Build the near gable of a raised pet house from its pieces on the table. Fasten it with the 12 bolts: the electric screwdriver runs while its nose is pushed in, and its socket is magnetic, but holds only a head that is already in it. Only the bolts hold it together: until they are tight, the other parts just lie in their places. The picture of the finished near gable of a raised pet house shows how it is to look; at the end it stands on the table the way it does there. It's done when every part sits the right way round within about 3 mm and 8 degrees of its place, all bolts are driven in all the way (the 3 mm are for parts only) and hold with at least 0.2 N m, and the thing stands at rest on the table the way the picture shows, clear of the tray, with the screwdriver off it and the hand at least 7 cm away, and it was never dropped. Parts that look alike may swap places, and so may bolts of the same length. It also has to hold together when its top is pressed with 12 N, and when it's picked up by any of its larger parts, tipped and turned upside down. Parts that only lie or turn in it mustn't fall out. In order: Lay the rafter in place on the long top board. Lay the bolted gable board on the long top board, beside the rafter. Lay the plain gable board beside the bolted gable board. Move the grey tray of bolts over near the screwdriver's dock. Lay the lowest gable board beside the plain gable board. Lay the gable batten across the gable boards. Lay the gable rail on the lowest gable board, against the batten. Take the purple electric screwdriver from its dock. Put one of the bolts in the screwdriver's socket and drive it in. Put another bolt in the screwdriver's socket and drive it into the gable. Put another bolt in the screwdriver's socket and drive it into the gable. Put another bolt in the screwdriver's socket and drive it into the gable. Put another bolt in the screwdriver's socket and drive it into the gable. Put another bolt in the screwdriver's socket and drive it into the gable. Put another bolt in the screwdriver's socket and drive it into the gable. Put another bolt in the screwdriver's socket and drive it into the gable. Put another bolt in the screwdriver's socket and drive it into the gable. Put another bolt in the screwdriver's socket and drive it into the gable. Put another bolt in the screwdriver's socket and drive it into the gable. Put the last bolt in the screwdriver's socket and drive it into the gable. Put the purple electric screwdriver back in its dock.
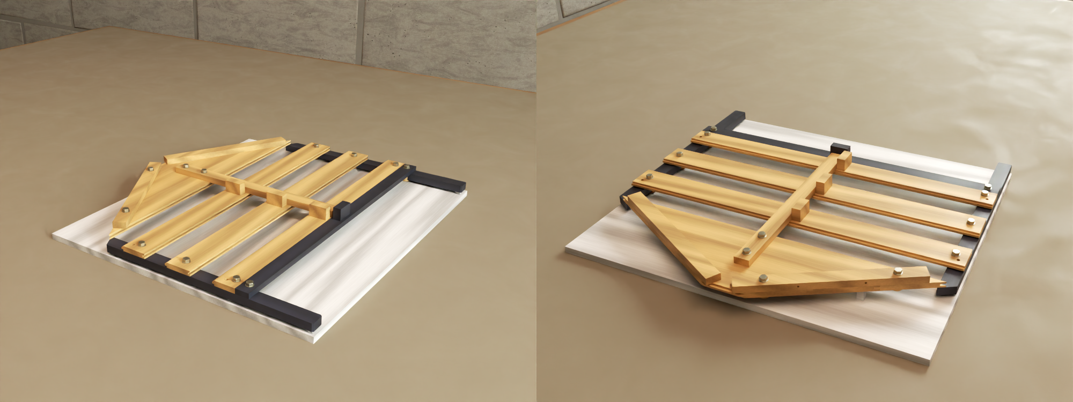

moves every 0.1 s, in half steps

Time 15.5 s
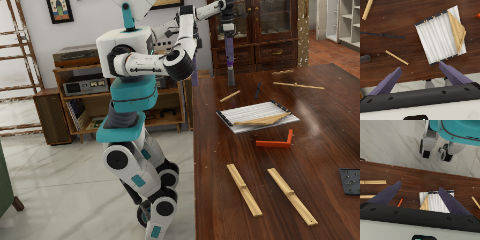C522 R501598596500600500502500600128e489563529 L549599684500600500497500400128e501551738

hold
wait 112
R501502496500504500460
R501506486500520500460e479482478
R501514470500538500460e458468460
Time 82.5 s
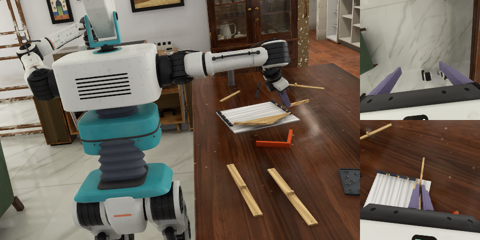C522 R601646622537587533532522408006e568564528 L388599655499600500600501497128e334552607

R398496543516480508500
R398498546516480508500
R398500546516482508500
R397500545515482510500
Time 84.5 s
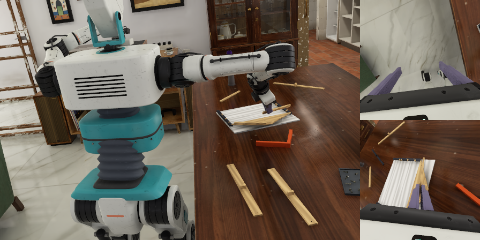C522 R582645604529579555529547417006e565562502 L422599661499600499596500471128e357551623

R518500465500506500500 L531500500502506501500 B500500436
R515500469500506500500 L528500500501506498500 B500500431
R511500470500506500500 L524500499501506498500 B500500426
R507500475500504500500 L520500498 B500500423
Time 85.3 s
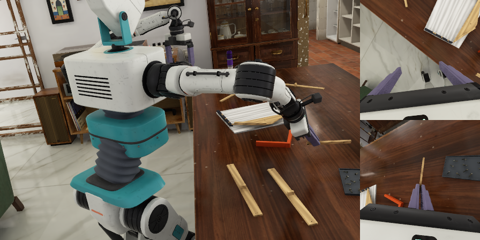C522 R601645517552579533484547413006e534558440 L491598646499600500569501428128e416550643

R500500503 L499500502 B500500423
R501500508 L495500503 B500500427
R503500515 L489500507 B500500431
R504500521497496500500 L487500510500496500500 B500500436
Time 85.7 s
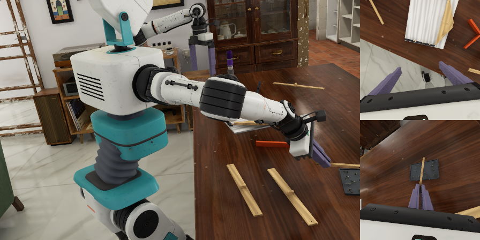C522 R595646482558579521466547419006e513558419 L515598631499600500552501414128e441551643

R507500523 L484500513 B500500443
R507500529500496500500 L482500516500496500500 B500500450
R509498533501494498500 L479500519498494499500 B500500457
R512498536500492500500 L478500521498492499500 B500500465
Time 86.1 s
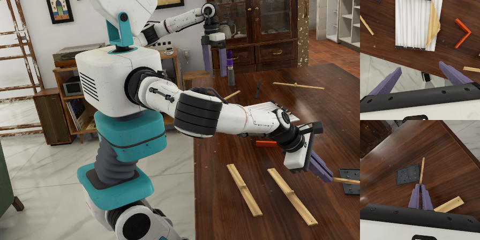C522 R590645464560579515458547422006e500561408 L526598621500600500543500410128e456551643

R515500538500494500500 L477500522500492500500 B500500474
R517500542500494500500 L474502525500494500500 B500500484
R517500545500492500500 L473500527500492500500 B500500493
R516500544500492500500 L473500527500492500500
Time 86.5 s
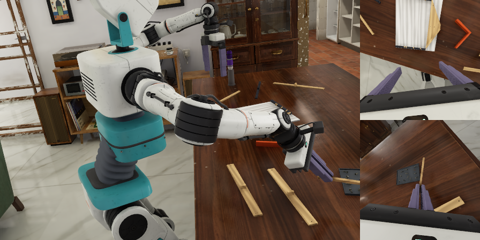C522 R591646467559579516459547422006e500564407 L524598623500600500544500410128e457552646

R512500536500494500500 L478500521500494500500
R508500522500496500500 L487500513
L493500505
R500498503
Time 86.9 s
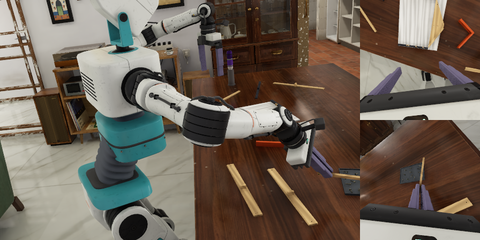C522 R592646471559579517461547421006e503566408 L522599625500600500546500411128e453552649

R500498503 L499500502500498500500
hold
L500500500
hold
L500500500
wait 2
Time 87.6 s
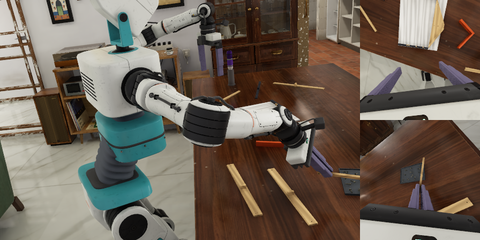C522 R592645471559579517461547421006e503566408 L522599626500600500547500412128e453552649

R498498506500498500500
R488492524500494500500
R479484548500488500500
R470476568500480500500
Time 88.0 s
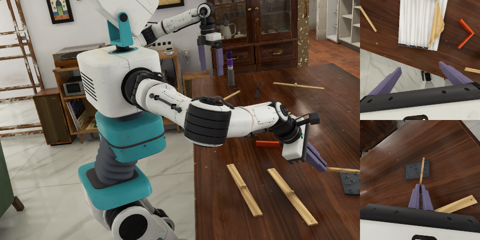C522 R589643479558579521466547418006e504566409 L522599626500600500547500412128e453552649

R462470585500474500500
R457468594500474500500
R455468597500474500500
R456466596502472501500
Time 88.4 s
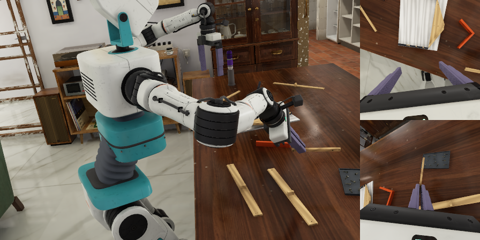C522 R579636499553579532483547413006e509569411 L522599626500600500547500412128e453552649

R456466593502472501500
R454468594500472500500
R454470594500474500500
R457468594502474501500
